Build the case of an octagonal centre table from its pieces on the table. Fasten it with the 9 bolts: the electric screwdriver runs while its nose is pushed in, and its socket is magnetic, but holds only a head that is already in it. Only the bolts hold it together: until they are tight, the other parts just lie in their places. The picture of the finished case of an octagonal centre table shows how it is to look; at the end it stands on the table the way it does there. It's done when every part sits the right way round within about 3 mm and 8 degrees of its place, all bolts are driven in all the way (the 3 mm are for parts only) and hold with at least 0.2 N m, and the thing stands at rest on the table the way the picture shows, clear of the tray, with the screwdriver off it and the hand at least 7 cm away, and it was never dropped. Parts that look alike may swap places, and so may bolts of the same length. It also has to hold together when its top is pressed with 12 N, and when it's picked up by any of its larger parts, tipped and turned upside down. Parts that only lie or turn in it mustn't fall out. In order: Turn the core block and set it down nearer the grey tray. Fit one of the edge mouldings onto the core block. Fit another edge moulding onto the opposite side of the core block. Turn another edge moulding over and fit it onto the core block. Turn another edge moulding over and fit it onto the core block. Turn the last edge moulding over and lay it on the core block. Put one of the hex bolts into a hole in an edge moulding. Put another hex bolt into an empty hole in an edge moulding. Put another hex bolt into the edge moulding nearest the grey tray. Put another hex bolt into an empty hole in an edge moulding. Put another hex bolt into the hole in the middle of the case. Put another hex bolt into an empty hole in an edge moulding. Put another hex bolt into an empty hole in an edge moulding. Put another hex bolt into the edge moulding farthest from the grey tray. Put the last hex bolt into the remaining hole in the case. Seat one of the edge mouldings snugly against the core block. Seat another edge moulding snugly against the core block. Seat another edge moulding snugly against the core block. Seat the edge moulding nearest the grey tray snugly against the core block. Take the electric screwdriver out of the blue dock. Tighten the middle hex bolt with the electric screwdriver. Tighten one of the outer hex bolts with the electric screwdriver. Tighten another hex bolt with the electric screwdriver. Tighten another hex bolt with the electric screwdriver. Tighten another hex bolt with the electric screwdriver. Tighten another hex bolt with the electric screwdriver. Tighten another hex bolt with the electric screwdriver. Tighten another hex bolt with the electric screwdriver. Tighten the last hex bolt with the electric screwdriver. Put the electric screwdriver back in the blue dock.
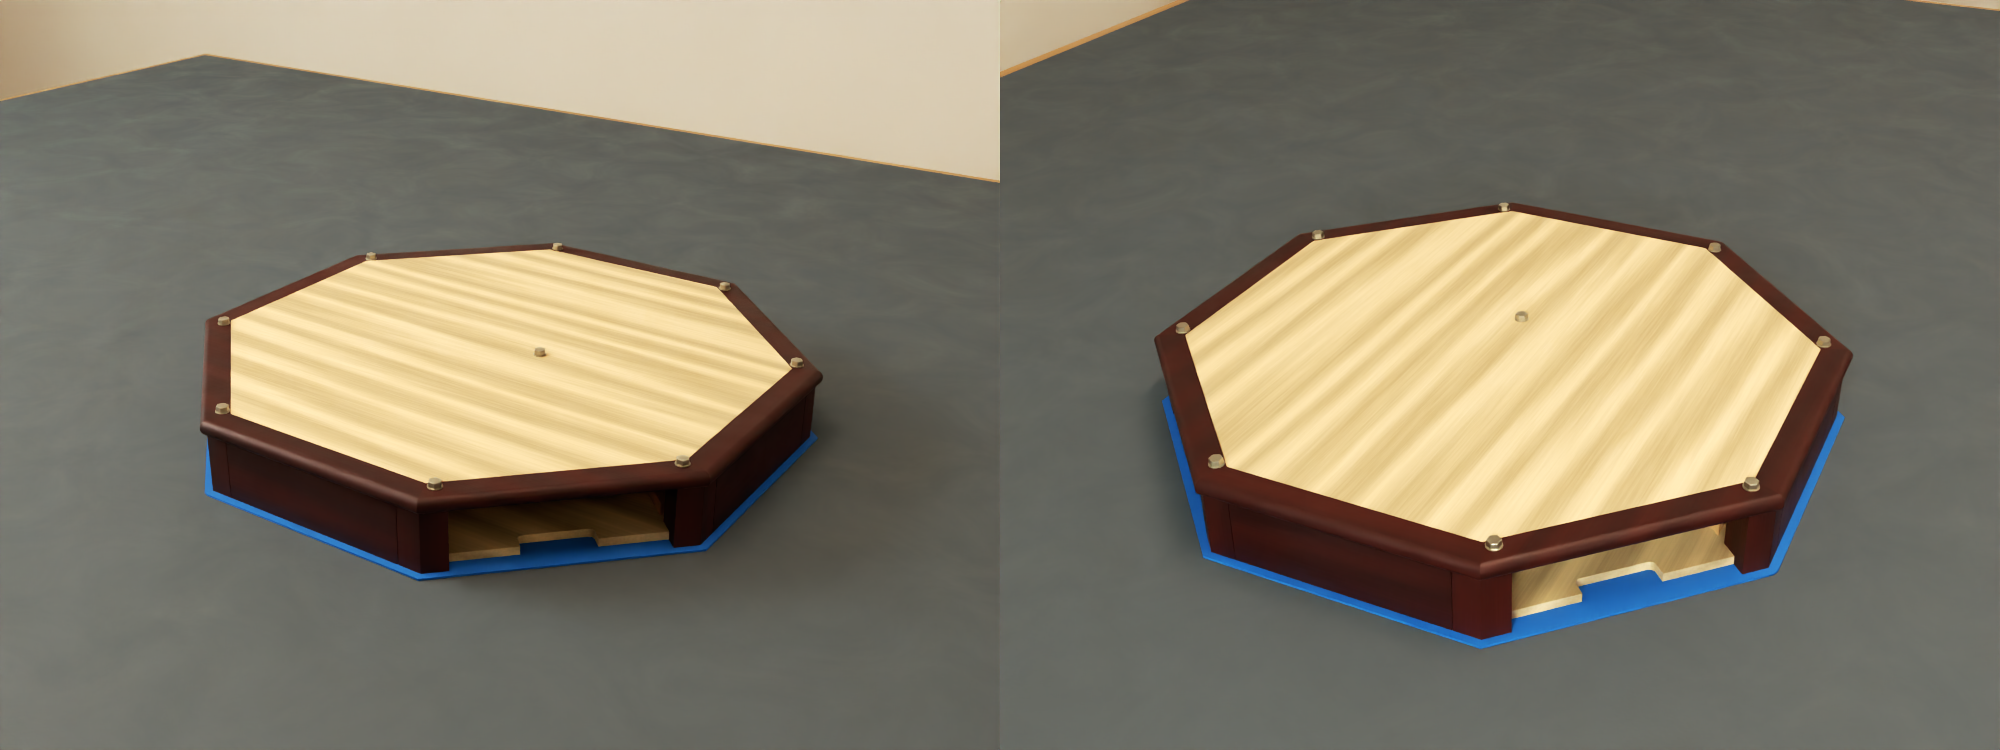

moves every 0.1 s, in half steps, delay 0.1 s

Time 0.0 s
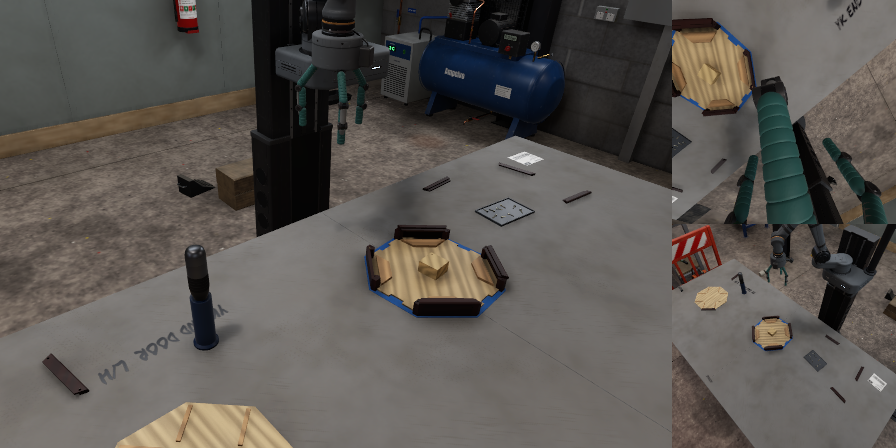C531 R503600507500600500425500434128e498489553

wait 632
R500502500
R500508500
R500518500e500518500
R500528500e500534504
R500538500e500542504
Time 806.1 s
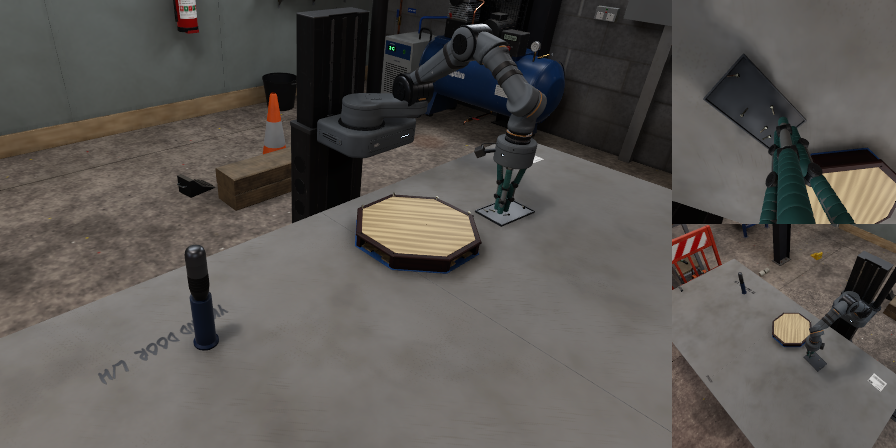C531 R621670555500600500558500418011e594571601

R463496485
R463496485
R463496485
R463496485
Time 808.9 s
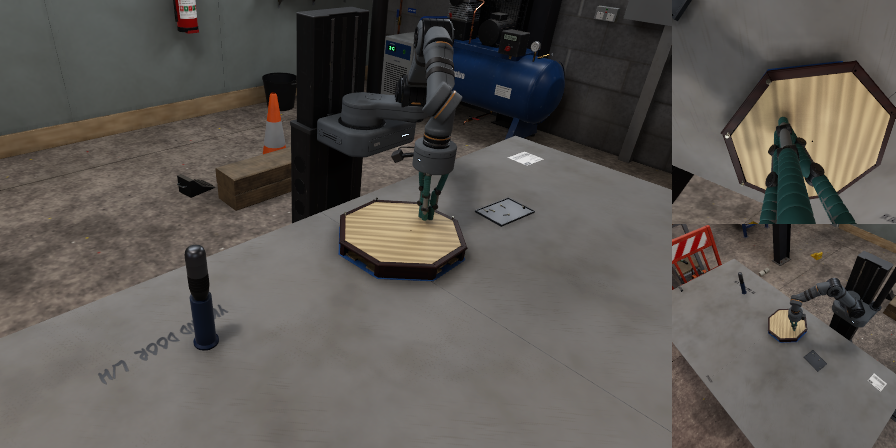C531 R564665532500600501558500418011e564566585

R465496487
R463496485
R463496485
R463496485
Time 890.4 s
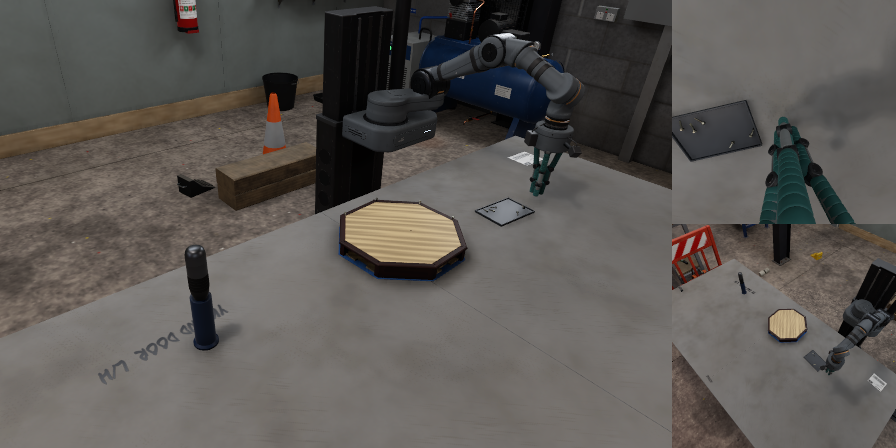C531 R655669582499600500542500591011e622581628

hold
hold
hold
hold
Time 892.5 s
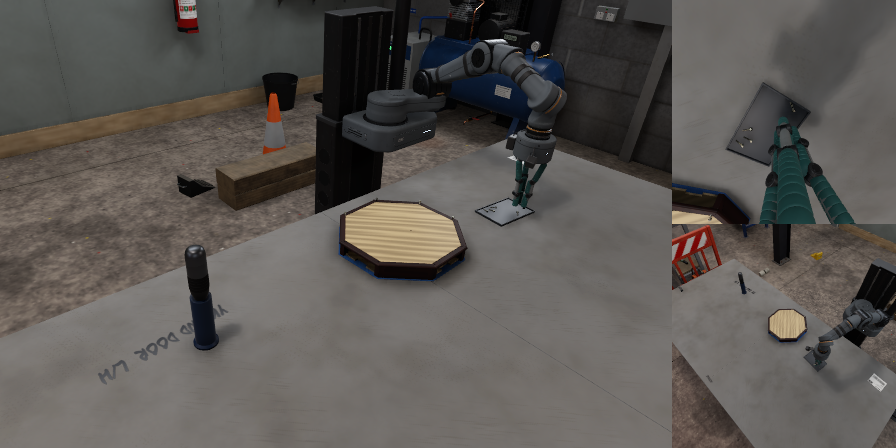C531 R638671566499600501594500534011e613583618

hold
hold
hold
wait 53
R500502494
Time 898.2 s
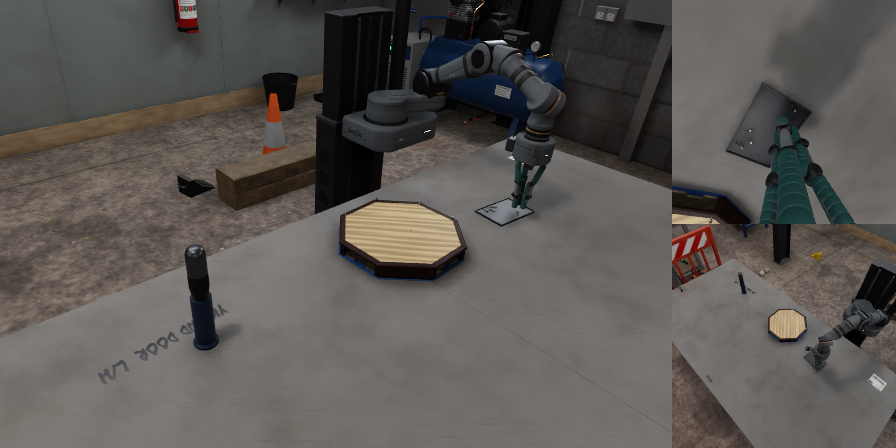C531 R638672566499600500594500533011e613584618

R497504480500502500500
R496506470
R494508470
R496510478
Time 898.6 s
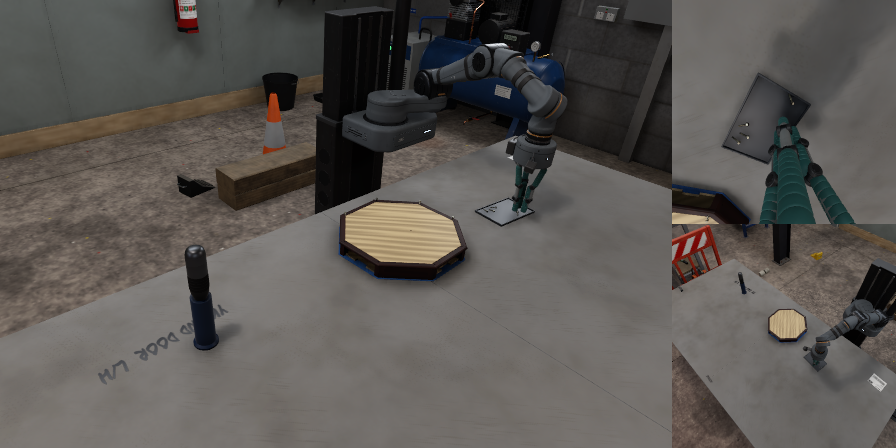C531 R637673562499600501595501532011e613585614

R499510490
R500508498
R500506502
hold
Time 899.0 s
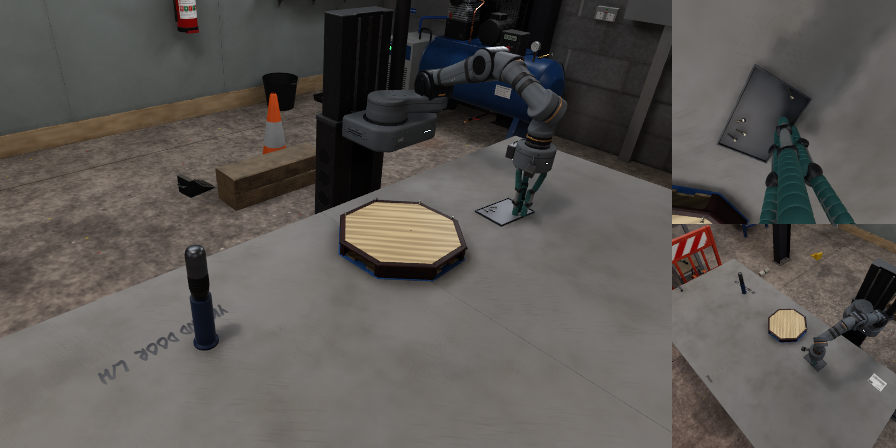C531 R637674560499600501595500532011e613587612

hold
hold
R498506504
R497506508
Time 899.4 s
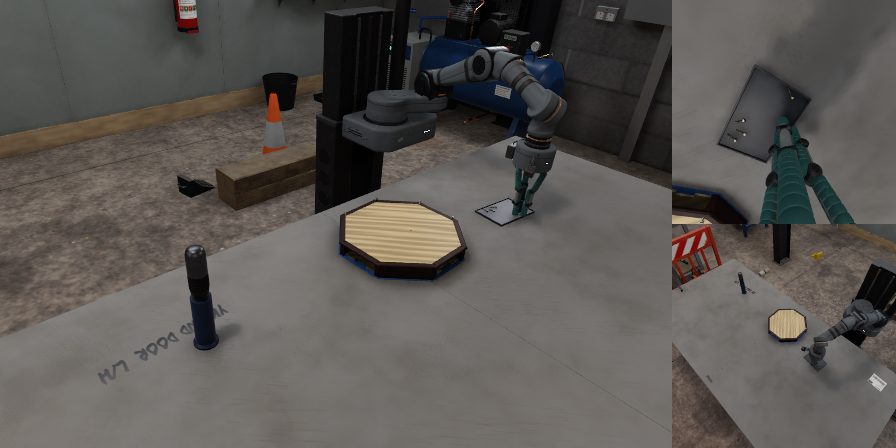C531 R637674560500600501595500532011e613587612

R495506512
R493504511
R497500508
R499496508
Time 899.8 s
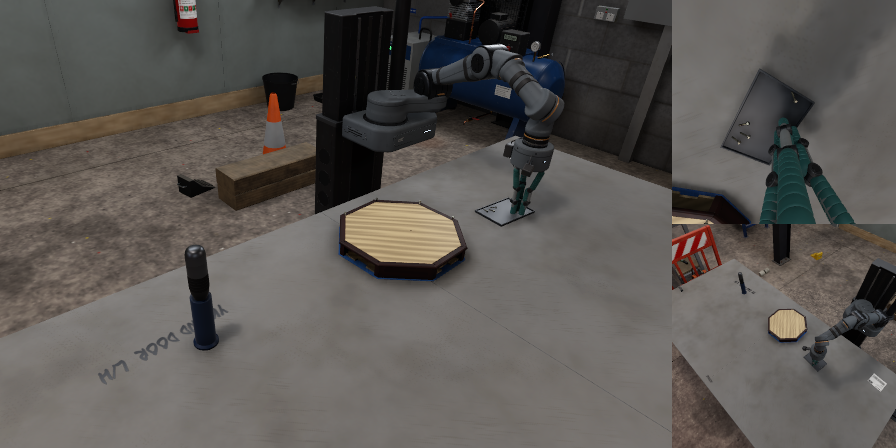C531 R636674562500600500595500532011e612586614

R501488512
R503484520
R506488528
R506494526e500498524
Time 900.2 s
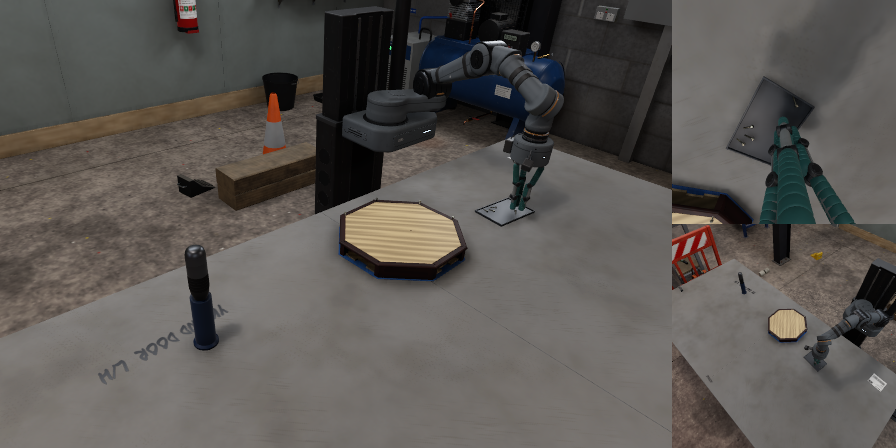C531 R636672565500600500595500532011e612584616

R503498514
hold
hold
hold
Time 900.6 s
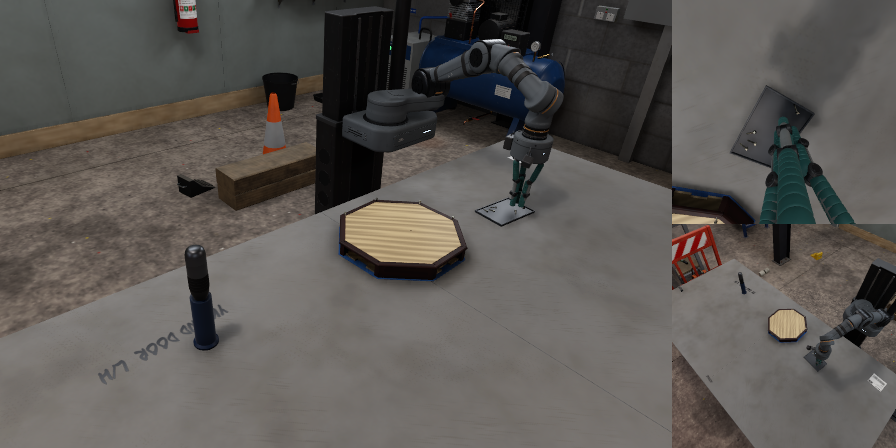C531 R637671568499600500595500532011e612584620

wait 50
R498504496
R497512486
R497518482
R499518488498498500500
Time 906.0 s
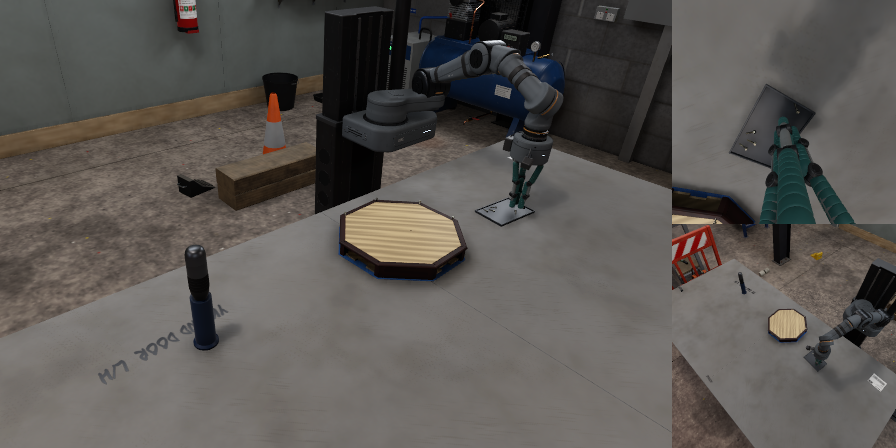C531 R636673567499600501595500532011e612585618

R500514496
R500510500
R500506500
hold
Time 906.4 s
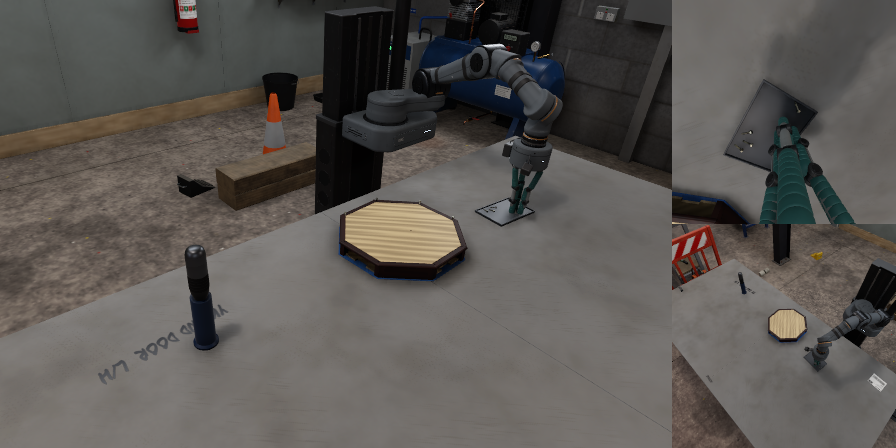C531 R636676565499600500594501533011e612587617

R500504500500500500489
hold
hold
hold
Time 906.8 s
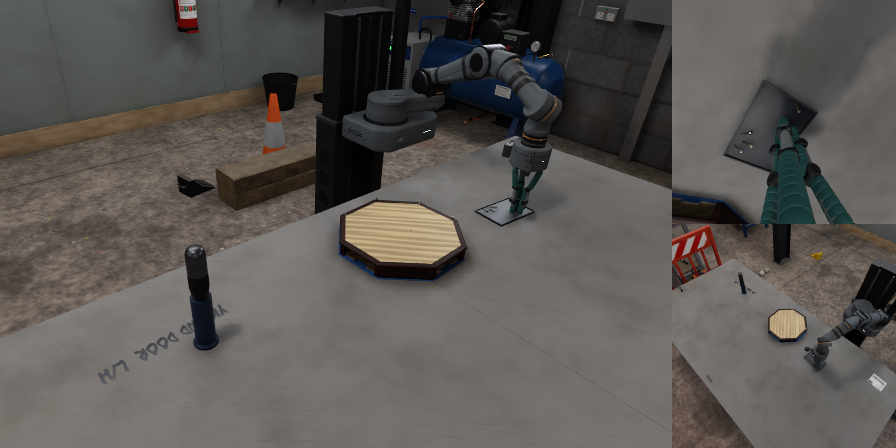C531 R636676565499600500594501533006e612587617

hold
hold
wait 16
R500498500500498500500
R500490500500492500500
